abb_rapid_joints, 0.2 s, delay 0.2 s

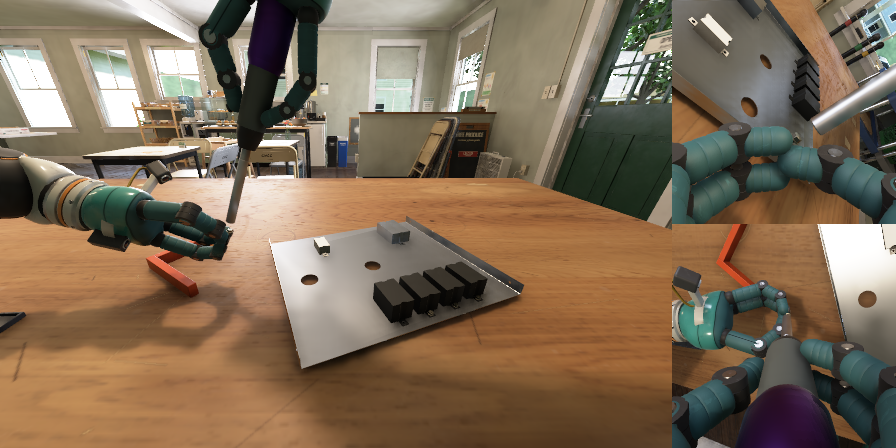R joints 106 34 -55 90 -86 87 -17, 477 86 244, -2 36 -93, 9 -93 -36, 20, tips 0 -19 145, 12 18 146, -12 19 147. L joints 50 71 -48 100 -33 44 -130, 468 136 86, 9 -94 -34, -59 -32 74, 0, tips 0 5 129, 12 -4 130, -12 -4 130. Torso joints 425. Base. Head 0 24. Camera 194 0 232, 91 0 -41, 0 -100 0
T_ROB_R: MoveAbsJ [105.5,33.8,-55.3,89.7,-85.9,86.8,-17.0], vmax, fine, tool0;
T_ROB_R: g_MoveTo 19.7;
T_ROB_R: Set_thumb [0.0,-18.6,145.0];
T_ROB_R: Set_index [11.5,17.9,145.9];
T_ROB_R: Set_middle [-11.5,18.5,146.8];
T_ROB_L: MoveAbsJ [49.8,70.7,-47.6,99.9,-33.4,43.9,-130.2], vmax, fine, tool0;
T_ROB_L: g_MoveTo 0.0;
T_ROB_L: Set_thumb [0.0,5.4,128.7];
T_ROB_L: Set_index [11.5,-3.8,130.0];
T_ROB_L: Set_middle [-11.5,-3.6,130.2];
Set_torso [424.7];
Set_base [0.0,0.0,0.0];
Set_head [0.0,24.1];

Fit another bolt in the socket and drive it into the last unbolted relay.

T_ROB_R: MoveAbsJ [104.9,33.3,-55.9,89.9,-86.7,86.0,-16.9], vmax, fine, tool0;
T_ROB_R: g_MoveTo 4.5;
T_ROB_R: Set_thumb [0.0,11.5,129.9];
T_ROB_R: Set_index [11.5,-5.5,135.7];
T_ROB_R: Set_middle [-11.5,-9.4,133.8];
T_ROB_L: MoveAbsJ [49.8,70.8,-47.5,99.9,-33.3,43.9,-130.1], vmax, fine, tool0;
T_ROB_L: Set_thumb [0.0,3.9,127.1];
T_ROB_L: Set_index [11.5,-2.5,129.8];
T_ROB_L: Set_middle [-11.5,-2.1,129.6];
Set_head [0.0,24.2];
